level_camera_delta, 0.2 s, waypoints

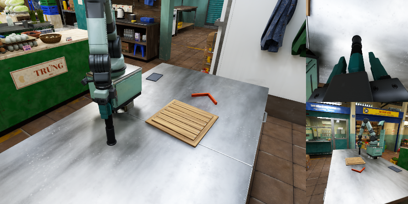R -191 464 654, 1 100 0, -13 0 -99, 58. Camera 649, 1 53 85, 100 -2 0

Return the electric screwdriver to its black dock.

R502467500
